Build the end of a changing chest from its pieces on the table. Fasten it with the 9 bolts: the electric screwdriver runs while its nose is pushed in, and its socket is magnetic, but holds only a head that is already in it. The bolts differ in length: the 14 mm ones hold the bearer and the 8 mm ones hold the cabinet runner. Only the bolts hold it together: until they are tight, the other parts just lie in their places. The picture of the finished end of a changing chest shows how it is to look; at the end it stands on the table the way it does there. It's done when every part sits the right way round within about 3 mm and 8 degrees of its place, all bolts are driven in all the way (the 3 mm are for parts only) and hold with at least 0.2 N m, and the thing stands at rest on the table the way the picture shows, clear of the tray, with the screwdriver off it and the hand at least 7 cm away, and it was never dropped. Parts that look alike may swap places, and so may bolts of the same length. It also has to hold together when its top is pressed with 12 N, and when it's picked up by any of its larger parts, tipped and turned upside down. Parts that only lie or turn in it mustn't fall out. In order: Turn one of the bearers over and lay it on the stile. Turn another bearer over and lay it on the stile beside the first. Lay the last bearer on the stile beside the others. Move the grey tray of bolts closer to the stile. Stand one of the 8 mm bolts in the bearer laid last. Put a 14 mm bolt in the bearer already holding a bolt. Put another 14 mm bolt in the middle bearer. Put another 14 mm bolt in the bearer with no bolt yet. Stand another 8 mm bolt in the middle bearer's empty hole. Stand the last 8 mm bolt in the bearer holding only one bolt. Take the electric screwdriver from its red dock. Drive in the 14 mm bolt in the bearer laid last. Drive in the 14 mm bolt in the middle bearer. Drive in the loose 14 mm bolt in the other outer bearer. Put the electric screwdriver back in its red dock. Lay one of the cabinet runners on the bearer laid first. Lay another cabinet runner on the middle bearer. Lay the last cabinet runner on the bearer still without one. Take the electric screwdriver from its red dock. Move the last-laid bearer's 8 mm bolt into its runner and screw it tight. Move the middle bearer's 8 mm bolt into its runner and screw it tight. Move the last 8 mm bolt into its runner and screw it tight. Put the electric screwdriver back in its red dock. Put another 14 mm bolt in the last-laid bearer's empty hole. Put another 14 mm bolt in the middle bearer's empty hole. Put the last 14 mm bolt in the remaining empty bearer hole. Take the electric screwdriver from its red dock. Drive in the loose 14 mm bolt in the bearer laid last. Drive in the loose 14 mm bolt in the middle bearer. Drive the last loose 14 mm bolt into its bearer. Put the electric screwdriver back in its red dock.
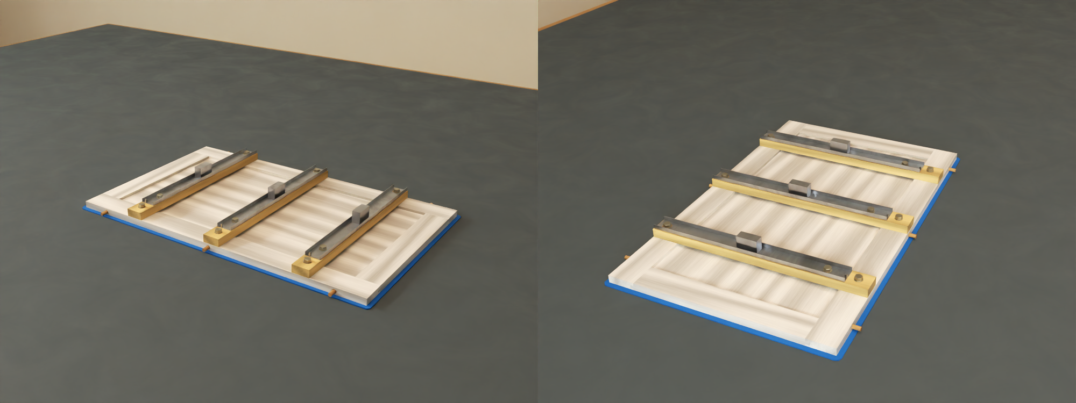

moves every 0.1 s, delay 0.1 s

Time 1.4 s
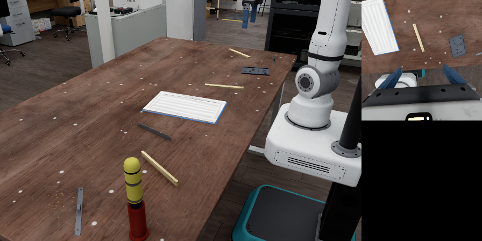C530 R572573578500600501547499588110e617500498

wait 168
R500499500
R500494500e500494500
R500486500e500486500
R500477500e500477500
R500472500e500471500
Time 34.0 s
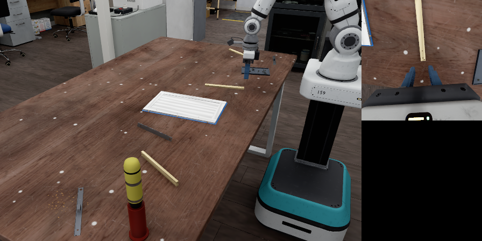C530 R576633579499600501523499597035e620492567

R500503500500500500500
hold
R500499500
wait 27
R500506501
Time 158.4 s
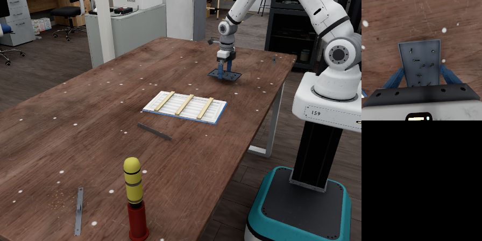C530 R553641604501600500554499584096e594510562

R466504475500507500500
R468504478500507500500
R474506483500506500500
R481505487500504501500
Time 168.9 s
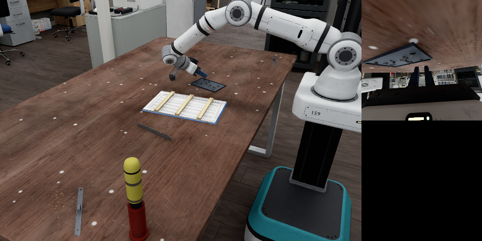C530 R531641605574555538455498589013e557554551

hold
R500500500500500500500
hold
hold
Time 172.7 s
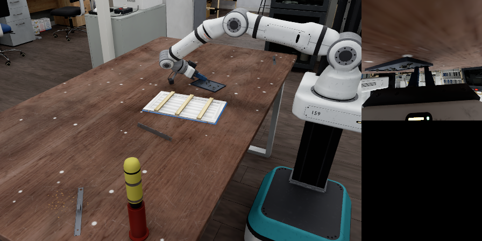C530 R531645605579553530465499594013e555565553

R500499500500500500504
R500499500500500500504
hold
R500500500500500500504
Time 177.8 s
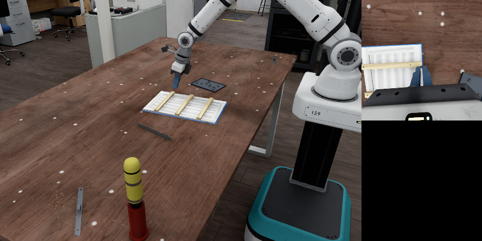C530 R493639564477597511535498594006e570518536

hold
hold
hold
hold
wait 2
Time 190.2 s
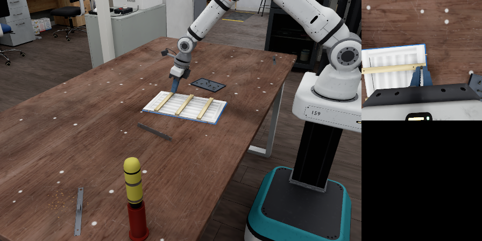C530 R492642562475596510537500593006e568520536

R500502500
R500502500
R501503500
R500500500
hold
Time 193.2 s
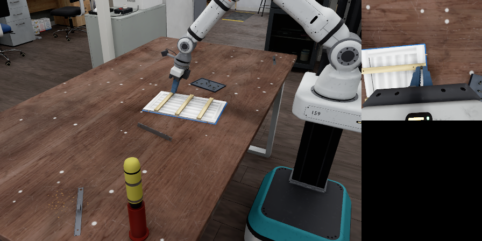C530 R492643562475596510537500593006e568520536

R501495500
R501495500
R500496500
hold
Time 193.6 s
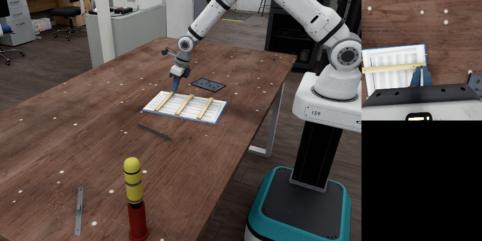C530 R492641562475596510537500593006e569519536

R500499500
hold
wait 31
R500502501
R500504503
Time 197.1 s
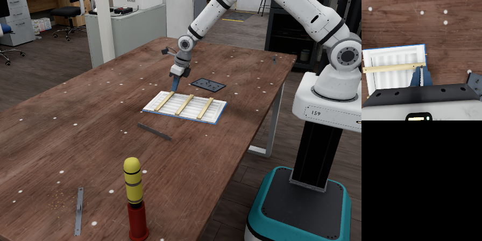C530 R492641562475596510537500593006e569519536

R500504502
R500503501
R500502499
hold
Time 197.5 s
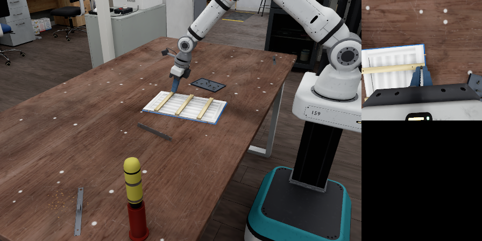C530 R492642563475596510537500593006e568520536

hold
R500500500
hold
R500501500
R500502500
R500503500
R500503500
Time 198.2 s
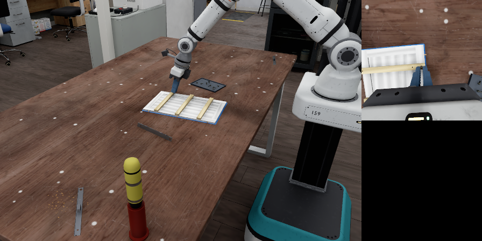C530 R492643563475596510537500593006e568520536

hold
hold
R500500500
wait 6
R500500500500500500514
R500500500500500500509
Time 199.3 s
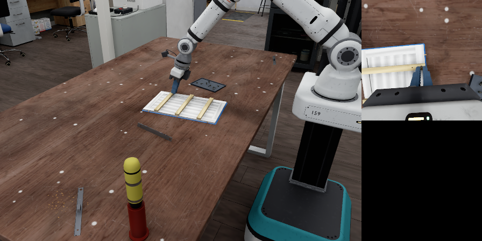C530 R492644563475596510537500593006e568521536

hold
hold
R500496500
R500489500
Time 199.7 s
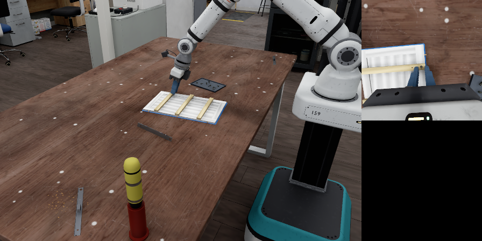C530 R492644563475596510537500593015e568521536

R500484500
R500485500
R500490500
R500495500
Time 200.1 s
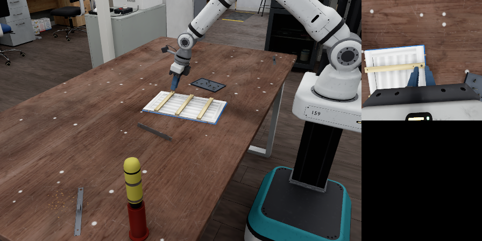C530 R492638563475596510537500593015e570518536

hold
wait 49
R501499501500499499500
R505497505502495496500
R511494511504490492500
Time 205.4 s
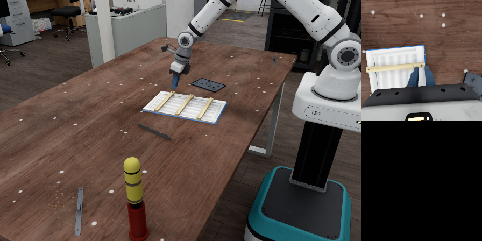C530 R492638563476596510537499593015e570517535

R517494516507484487500
R521496519509480483503
R523497520509479480500
R523497521509479478500
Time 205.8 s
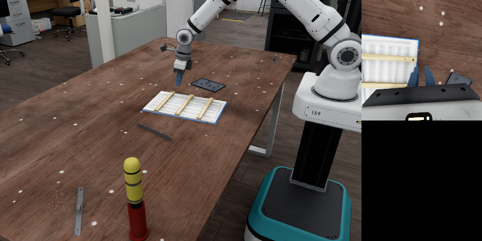C530 R498636569489598515516487598015e571517536

R524498521509480477495
R523500520509481476500
R522501519509482476500
R520502519508482475500
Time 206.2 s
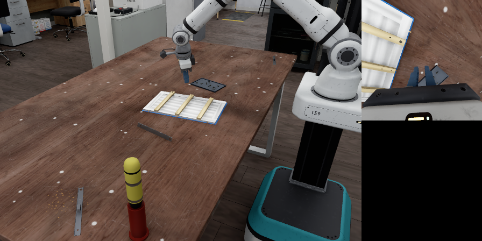C530 R508635577514595527482475595013e568521537

R520503519508483474500
R519504519508484474500
R520504519507486473500
R520504518507487472500
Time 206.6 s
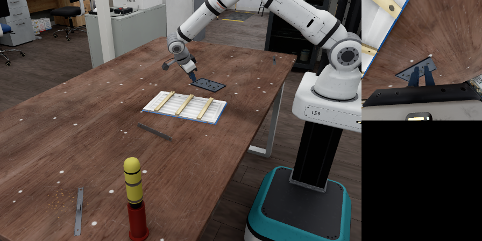C530 R516636585537582543451478584013e562529537

R519506517507489473500
R517508515506490476500
R513509511504494482500
R508508506503496489500
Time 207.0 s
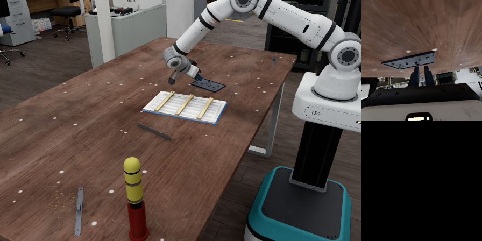C530 R524639592555560557432493573013e556541538

R504505502501498495500
hold
hold
hold
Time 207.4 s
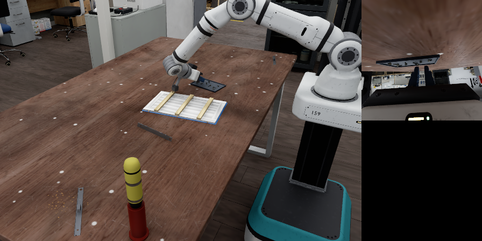C530 R526641594559553561429499570013e555545538

hold
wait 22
R501503500
R501505501
R501507501
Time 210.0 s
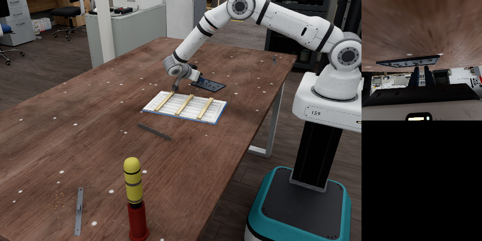C530 R526642594559553561429499570013e554545538

R501506500
R501504499
R500503499
hold
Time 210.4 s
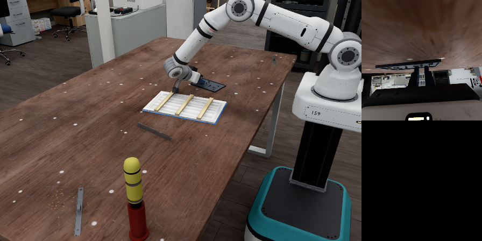C530 R526644594559553561429499570013e554547539

R500502500
R500501500500500500496
hold
R500500500500500500496
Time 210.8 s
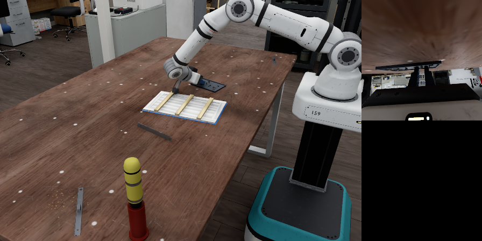C530 R526645594559553561429499570013e554548539

R500500500500500500497
hold
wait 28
R500498500
R498493498500500502500
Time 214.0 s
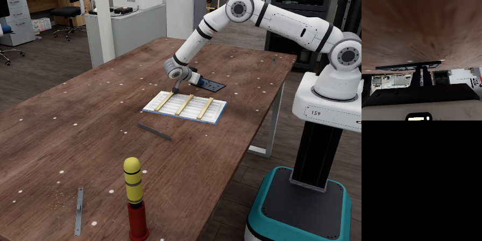C530 R526645594559553561429499570006e554548539

R495487494501501506500
R488485483501502513500
R481485474501502520500
R476485466500504526500
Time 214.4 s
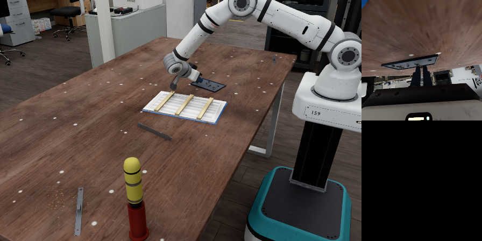C530 R523640589553560560431489571006e555542536

R474487462499506529500
R472491460497508530500
R472494459496509529500
R473495459495510528500
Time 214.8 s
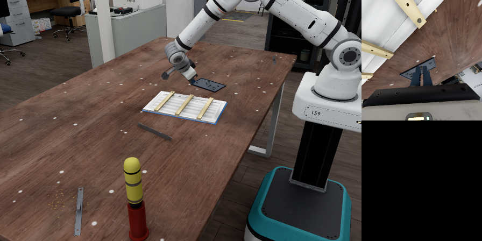C530 R512636574530578555447466577006e560528528

R474496460494512528500
R472498461492513527500
R471499461491514526500
R470499460489514525500
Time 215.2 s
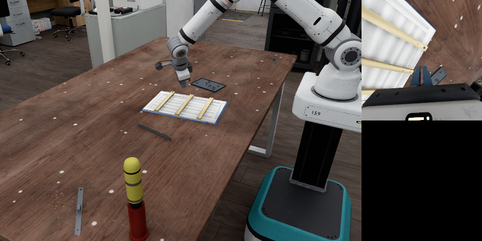C530 R501634557507589545477458588006e565520522

R471500459488515525500
R471502460487515524500
R472505460486516522500
R473507463485516520500
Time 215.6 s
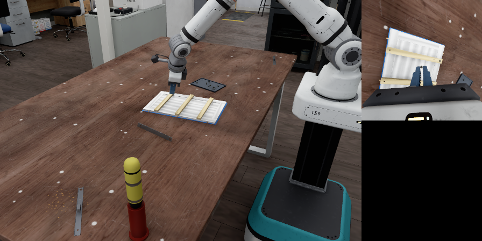C530 R489634540483594531509471595006e567516517

R474508466486515518500
R478509471487512514500
R482510477490509510500
R489509485493506507500
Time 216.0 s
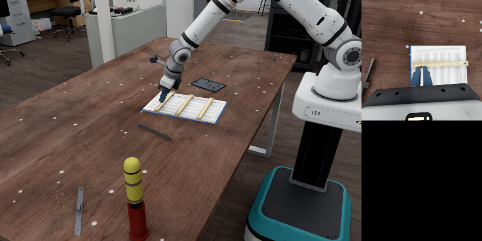C530 R479637527467593518533494594006e566518514

R494508491496504504500
R498505497
hold
hold
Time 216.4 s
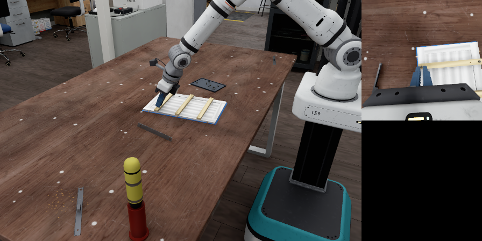C530 R477640524463592515538500593006e564520513

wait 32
R500501499
R499502498
R498503498
R499503499
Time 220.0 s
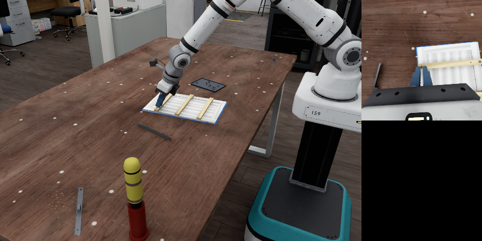C530 R476640524463592515537500593006e563520513

R500502500
R500501500
R500501500
hold
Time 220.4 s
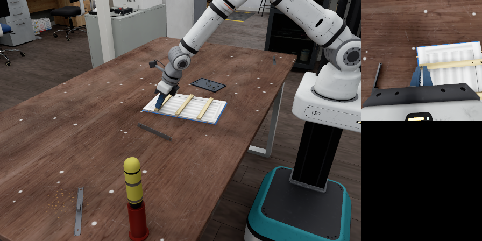C530 R476641524463592515537500593006e563521513

hold
R500501500
R500502500
R500502500
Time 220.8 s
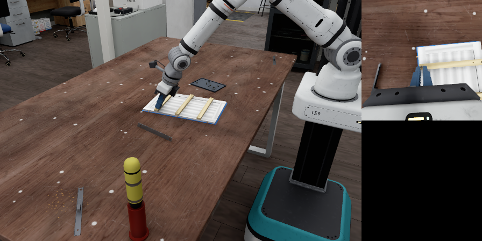C530 R476642524463592515537500593006e563521513

R500502500
R501503500
R500500500
hold
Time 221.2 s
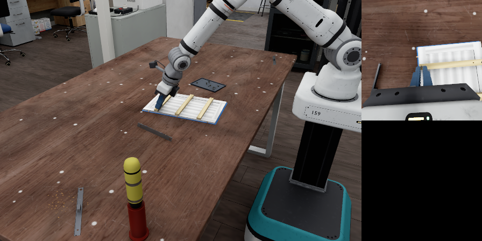C530 R476642524463591515537500593006e563522513

hold
hold
hold
hold
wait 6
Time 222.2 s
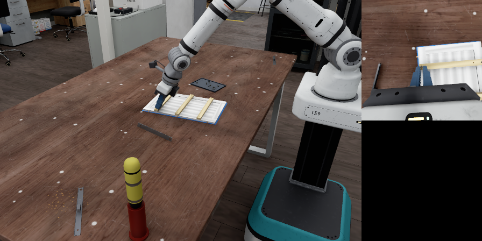C530 R476642524463592515537500593006e563522513

hold
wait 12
R501499501
hold
R500498501
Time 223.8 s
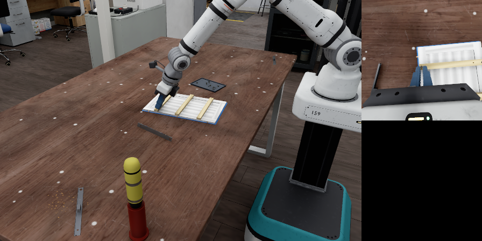C530 R476642524463592515537500593006e563521513

hold
hold
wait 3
R500501499
R500502499
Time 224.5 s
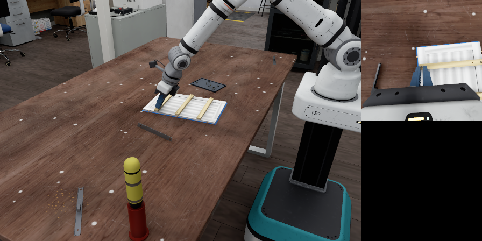C530 R476641524463592515537500593006e563521513

hold
R500502500
R500503500
R500503500
